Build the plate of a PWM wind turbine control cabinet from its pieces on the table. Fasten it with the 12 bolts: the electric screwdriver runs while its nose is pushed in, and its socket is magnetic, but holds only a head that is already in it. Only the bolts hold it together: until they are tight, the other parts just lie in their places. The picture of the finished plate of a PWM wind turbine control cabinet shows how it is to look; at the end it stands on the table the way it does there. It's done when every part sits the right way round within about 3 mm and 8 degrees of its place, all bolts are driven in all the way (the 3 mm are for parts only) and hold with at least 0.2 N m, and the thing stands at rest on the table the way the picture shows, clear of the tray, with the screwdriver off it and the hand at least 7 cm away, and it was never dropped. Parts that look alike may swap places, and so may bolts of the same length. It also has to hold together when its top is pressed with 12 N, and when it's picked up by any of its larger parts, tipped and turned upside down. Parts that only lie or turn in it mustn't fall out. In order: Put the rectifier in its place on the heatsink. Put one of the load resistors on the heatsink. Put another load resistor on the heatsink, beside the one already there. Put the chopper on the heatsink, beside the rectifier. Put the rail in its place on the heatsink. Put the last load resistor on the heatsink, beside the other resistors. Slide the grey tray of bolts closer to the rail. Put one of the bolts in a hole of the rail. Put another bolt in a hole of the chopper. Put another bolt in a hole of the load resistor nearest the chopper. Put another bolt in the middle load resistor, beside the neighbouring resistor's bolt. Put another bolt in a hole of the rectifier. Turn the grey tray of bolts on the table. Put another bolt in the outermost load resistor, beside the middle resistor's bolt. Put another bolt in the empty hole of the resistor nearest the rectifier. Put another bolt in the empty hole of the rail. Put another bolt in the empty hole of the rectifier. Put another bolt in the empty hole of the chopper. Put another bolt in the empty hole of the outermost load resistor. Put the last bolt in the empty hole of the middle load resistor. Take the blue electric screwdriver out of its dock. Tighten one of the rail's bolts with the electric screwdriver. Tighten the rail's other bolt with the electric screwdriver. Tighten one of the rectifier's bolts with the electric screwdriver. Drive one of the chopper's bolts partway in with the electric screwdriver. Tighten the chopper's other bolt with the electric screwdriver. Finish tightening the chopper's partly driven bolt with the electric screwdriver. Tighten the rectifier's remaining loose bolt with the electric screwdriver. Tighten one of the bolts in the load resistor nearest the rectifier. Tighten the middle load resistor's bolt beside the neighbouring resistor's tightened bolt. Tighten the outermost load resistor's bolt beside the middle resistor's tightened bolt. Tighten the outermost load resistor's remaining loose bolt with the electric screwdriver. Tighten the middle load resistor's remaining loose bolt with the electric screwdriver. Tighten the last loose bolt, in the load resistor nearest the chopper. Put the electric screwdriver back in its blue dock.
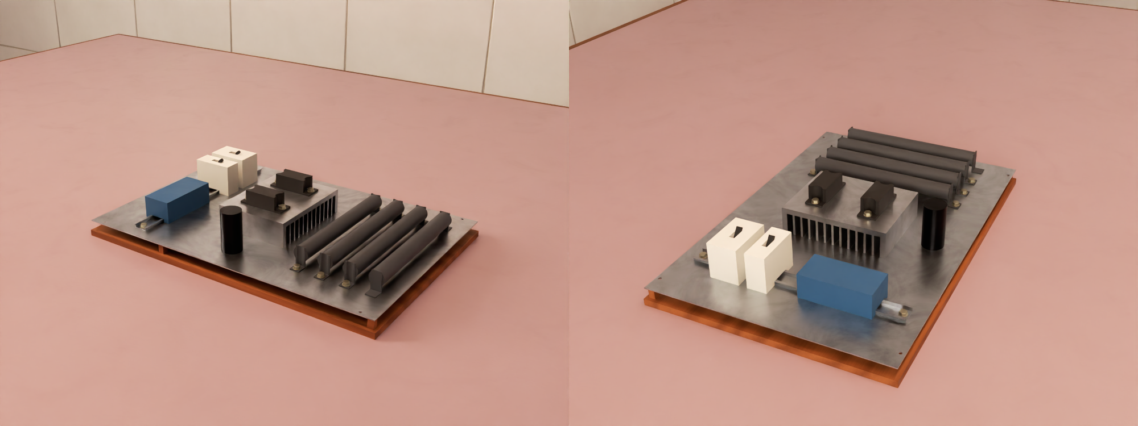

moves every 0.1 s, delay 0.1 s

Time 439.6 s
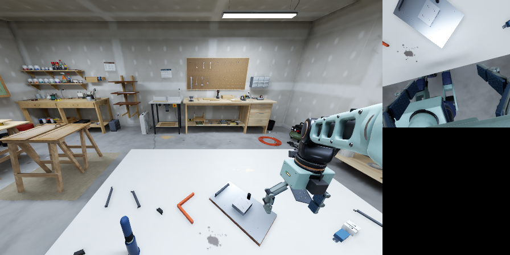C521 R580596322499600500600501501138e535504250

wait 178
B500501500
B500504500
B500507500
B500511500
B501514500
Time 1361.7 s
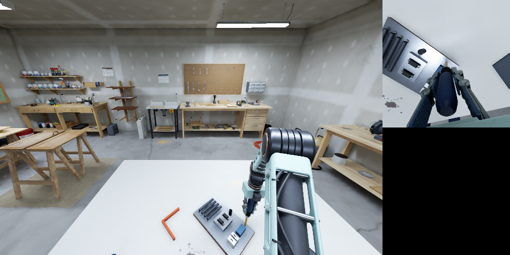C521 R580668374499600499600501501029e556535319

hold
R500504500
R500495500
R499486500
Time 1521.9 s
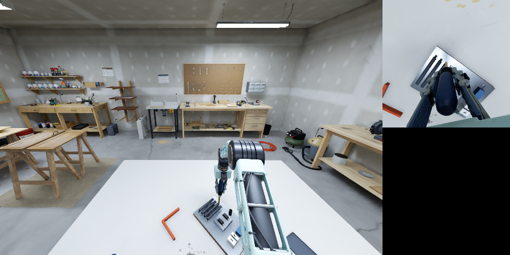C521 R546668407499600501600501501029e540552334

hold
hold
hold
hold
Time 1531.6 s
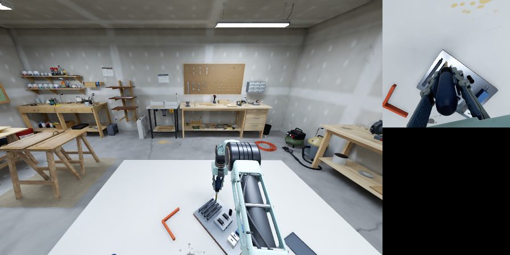C521 R542666412498600501600502501029e538554335

hold
hold
hold
hold
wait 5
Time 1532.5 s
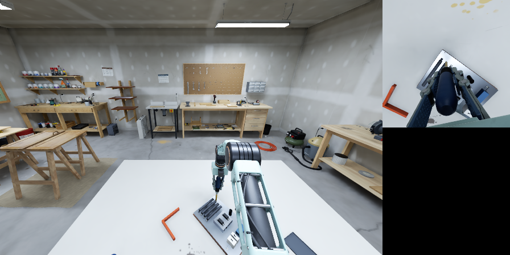C521 R542666412498600501600502501029e538554335

hold
hold
hold
hold
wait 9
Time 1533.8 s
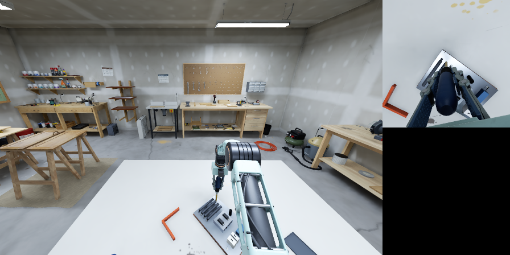C521 R542666412498600501600502501029e538554335

R501500500
hold
R502500500
hold
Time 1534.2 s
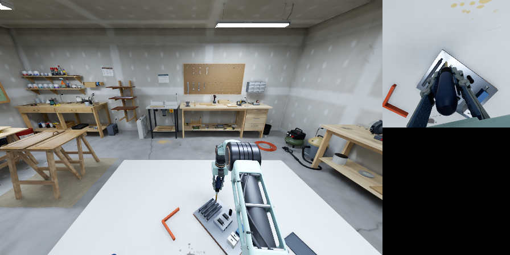C521 R542666412498600501600502501029e538554335

hold
hold
hold
hold
hold
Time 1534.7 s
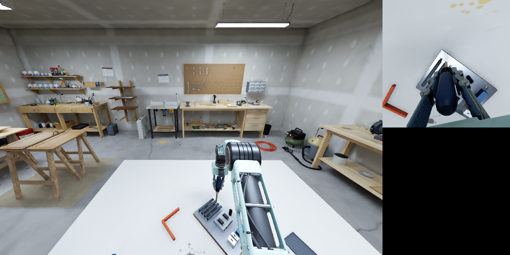C521 R543666412498600501600501501029e538553335

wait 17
R500500500
R499500500
hold
hold
hold
hold
hold
R500499500
R500494500
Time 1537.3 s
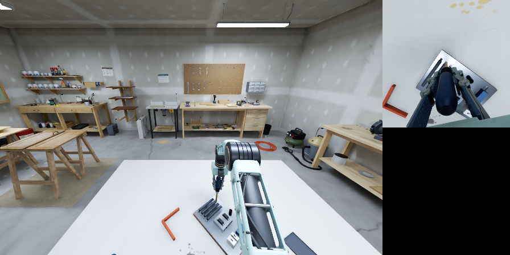C521 R542666412499600501600501501029e538553335

R500490500
R500490501
R501494502
R503498503
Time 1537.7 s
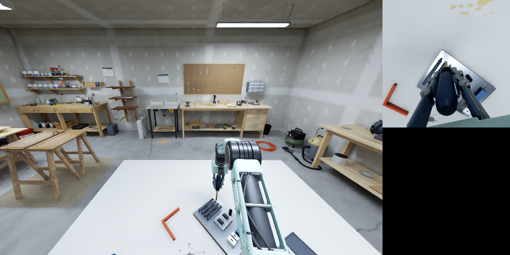C521 R543663412499600501600501501029e538552334

R505501504
R504503504
R502503502
hold
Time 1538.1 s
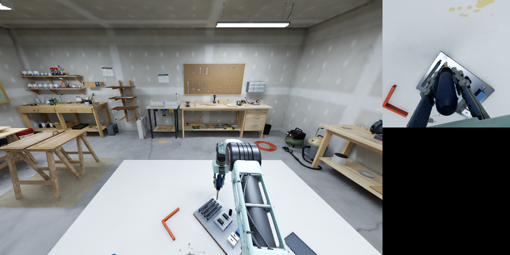C521 R544664413499600501600501501029e539554335

R500500500
hold
R500499500
hold
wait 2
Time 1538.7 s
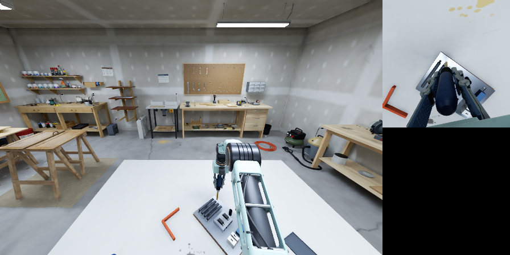C521 R544664413499600501600501501029e539554335

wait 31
R499500499
R497501497
R495501496
R495500496
R497500497
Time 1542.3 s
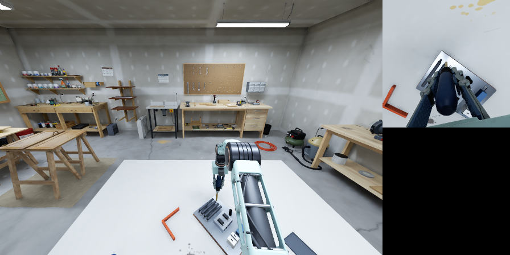C521 R543665412499600501600501501029e538554335

hold
R499499499
R499499500
hold
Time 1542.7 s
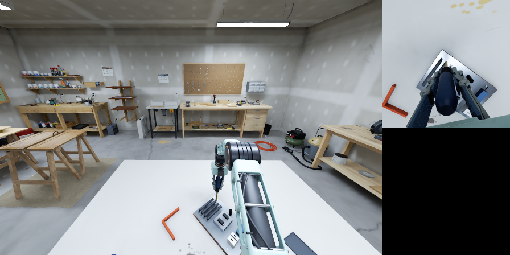C521 R542665411499600501600501501029e538553334

hold
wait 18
R500500500
hold
R500500500
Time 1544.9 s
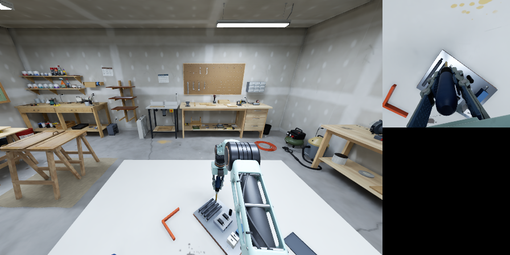C521 R542665412499600501600501501029e538553334

R500500499
R500501499
hold
R501501500
hold
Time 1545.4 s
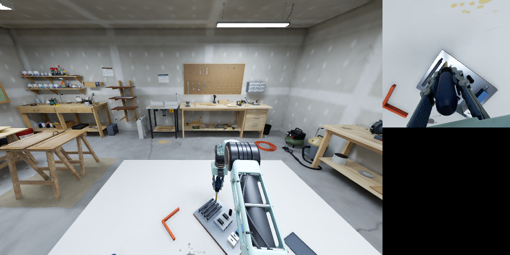C521 R542666412499600501600501501029e538553335

hold
R501500500
hold
hold
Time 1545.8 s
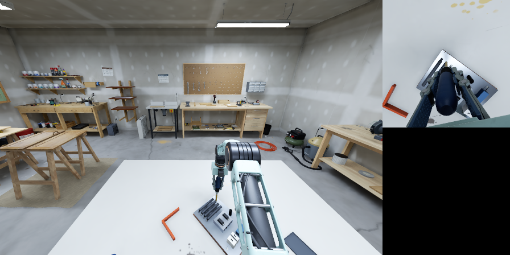C521 R542666412498600501600502501029e538553335

R501500500
hold
hold
hold
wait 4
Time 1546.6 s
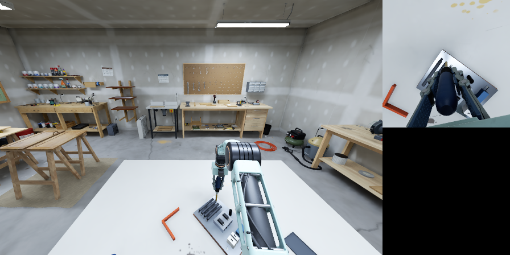C521 R542666412498600501600502501029e538553335

hold
hold
hold
hold
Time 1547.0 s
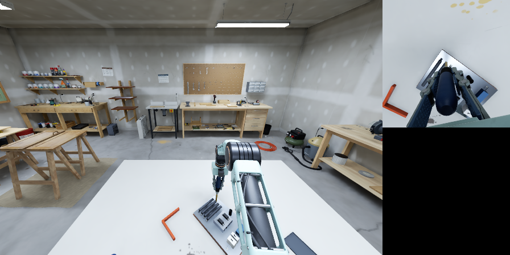C521 R543666412499600501600501501029e538553335

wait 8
R501500500
hold
hold
R501500501
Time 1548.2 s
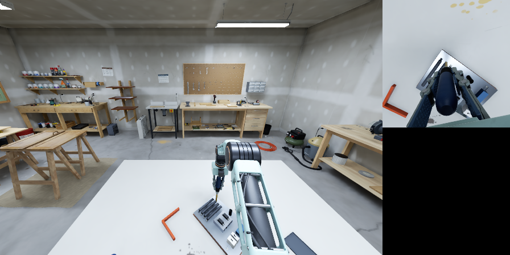C521 R543666412498600501600502501029e538553335

hold
hold
hold
hold
hold
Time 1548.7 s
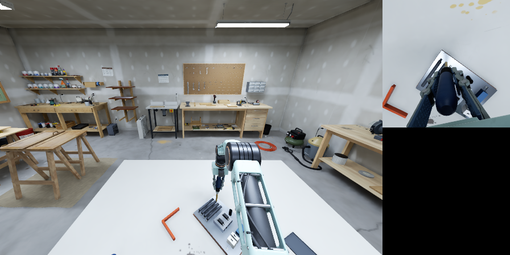C521 R543666412499600501600501501029e538554335

hold
hold
hold
hold
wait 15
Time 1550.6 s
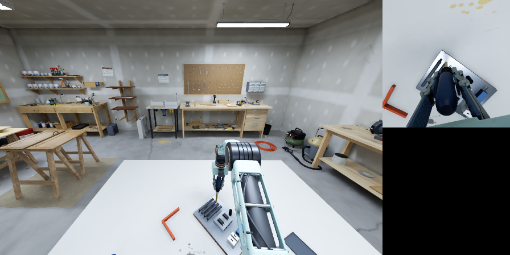C521 R543666412499600501600501501029e538554335

hold
R500499500
R500495500
R500491500
R500490501
R501493501
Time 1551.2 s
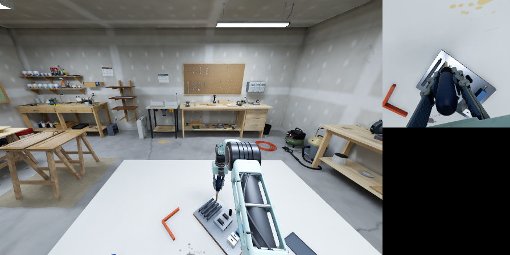C521 R543663412499600501600501501029e538552334

R502497503
R503500504
R503503503
R502503502
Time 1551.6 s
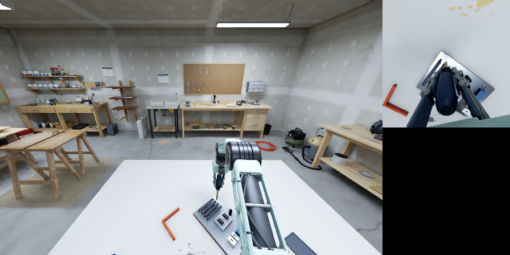C521 R544663413499600501600501501029e538553334

R501502501
hold
R500499500
hold
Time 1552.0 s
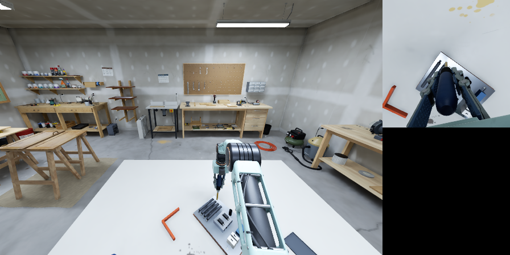C521 R544664413499600501600501501029e539554335

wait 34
R499499499
R498500496
R497501495
R497501495
R497501496
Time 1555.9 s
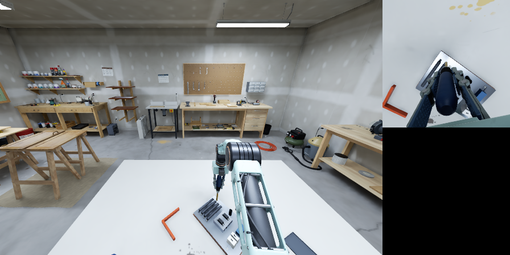C521 R543665412499600501600501501029e538553334

hold
R499499499
hold
hold
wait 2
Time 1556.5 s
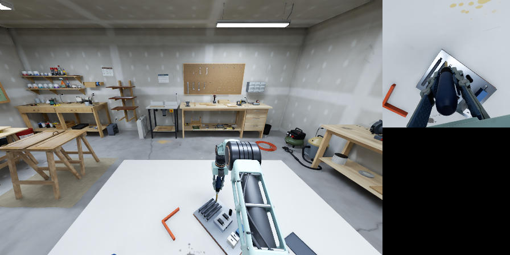C521 R543665411499600501600501501029e538553334

hold
hold
hold
hold
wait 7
